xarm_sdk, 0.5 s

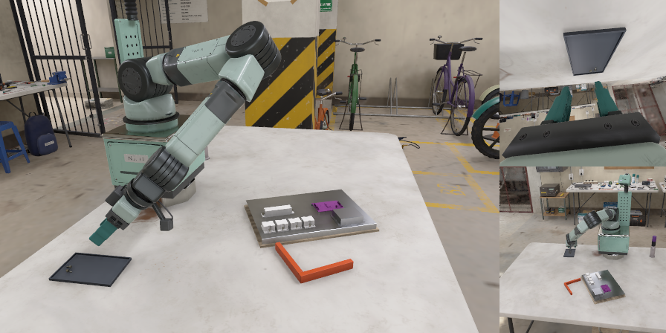R 42 -365 847, -71 -16 -68, 23 -97 -1, 46. Camera 550 -932 1271, -25 89 -37, 97 26 -2
arm.set_servo_cartesian([42.0, -365.5, 846.8, -179.2, 46.8, 13.6])
arm.set_gripper_position(412)

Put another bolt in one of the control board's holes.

arm.set_servo_cartesian([-29.8, -400.3, 823.8, -179.4, 53.8, 1.2])
arm.set_gripper_position(343)
